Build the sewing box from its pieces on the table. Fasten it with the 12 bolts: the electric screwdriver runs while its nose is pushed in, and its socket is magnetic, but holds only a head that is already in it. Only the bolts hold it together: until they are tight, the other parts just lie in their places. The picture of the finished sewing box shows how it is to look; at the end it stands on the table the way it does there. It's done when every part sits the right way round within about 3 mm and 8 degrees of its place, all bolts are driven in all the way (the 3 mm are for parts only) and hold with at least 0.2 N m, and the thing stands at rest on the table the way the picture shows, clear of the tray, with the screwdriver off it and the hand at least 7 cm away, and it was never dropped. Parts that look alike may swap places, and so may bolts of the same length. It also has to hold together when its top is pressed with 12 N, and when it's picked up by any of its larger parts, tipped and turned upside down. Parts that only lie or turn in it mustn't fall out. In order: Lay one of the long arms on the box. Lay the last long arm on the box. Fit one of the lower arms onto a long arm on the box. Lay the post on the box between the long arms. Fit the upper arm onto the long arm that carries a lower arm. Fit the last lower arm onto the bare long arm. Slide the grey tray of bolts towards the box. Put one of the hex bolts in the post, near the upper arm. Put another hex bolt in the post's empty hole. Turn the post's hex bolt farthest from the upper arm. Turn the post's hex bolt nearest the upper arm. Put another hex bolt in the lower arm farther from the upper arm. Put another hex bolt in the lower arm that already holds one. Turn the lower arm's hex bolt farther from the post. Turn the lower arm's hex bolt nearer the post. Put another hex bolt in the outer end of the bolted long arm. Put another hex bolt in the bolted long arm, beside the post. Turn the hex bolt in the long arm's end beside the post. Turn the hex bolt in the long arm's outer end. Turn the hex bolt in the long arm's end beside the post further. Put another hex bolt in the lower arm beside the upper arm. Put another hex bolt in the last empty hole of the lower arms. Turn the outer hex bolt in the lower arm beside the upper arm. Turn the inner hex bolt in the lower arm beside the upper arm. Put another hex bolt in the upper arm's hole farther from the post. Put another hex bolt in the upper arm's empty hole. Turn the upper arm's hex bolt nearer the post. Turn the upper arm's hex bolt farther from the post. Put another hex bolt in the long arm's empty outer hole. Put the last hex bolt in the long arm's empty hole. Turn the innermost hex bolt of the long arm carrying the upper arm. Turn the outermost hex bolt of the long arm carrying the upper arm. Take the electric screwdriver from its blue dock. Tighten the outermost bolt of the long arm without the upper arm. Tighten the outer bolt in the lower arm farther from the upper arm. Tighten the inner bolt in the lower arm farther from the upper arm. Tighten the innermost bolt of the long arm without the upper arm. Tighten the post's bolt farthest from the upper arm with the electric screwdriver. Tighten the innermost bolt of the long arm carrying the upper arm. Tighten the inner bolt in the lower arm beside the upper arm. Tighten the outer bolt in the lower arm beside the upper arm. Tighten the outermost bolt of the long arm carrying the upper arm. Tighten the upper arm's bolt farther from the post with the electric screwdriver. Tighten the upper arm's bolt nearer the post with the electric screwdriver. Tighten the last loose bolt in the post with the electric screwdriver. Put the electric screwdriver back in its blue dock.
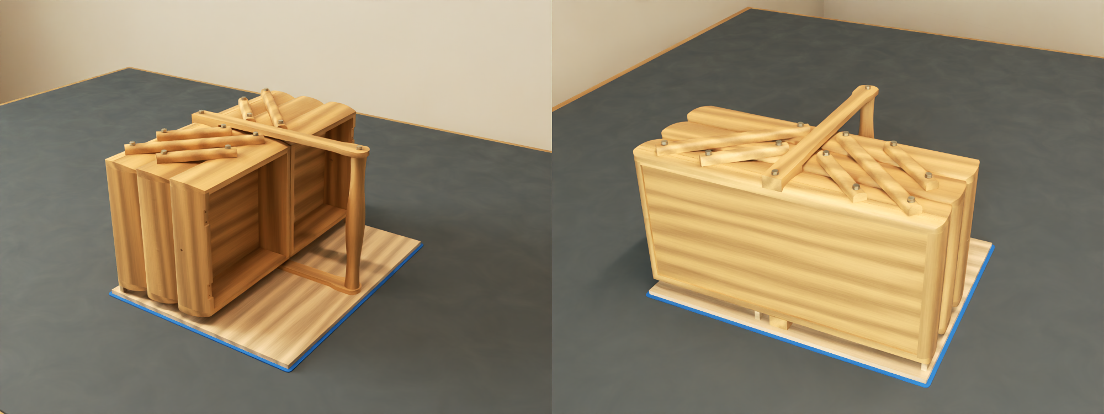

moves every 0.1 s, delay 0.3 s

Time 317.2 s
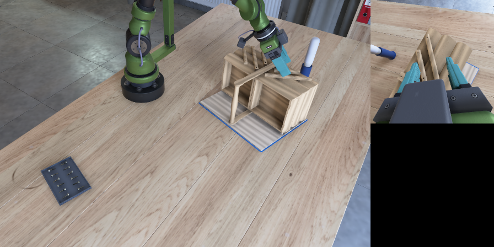C544 R581642461558580485475501403066e484565501

R473501455502516503500
R471501456502516503500
R470502457502516503500
R468505458502516504500
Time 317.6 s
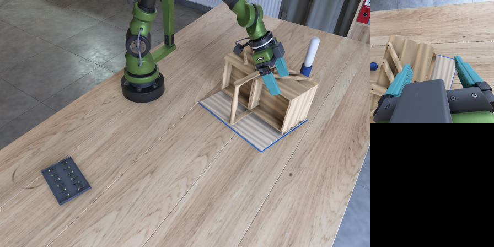C544 R572643441549584475453501412093e486565499

R466508460502516504500
R464508462503515503500
R462509464503515502500
R459511466503516502500e509505490
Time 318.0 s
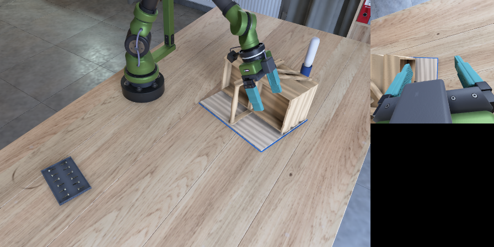C544 R559644423538587468434501425093e488567496

R458512468503516503500
R458511468503515503500
R457511469503515502500
R457511472503515502500
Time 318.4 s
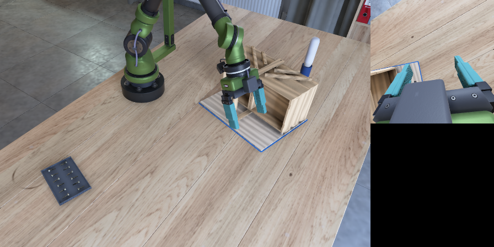C544 R542648407526590465418501443093e491568491

R456510475503515501500
R455510478504515501500
R454511480504516501500
R453512481504516501500
